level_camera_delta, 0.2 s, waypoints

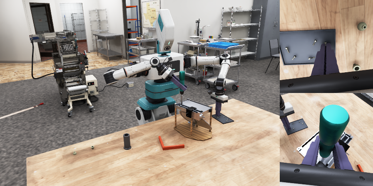R 269 466 1346, 73 64 -24, -31 -1 -95, 30. L 562 753 1517, 0 100 0, -42 0 91, 2. Base. Camera 768, -2 34 94, 100 5 0

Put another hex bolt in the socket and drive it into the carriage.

R501505499500500500470 L500501500500500500499 B500500500
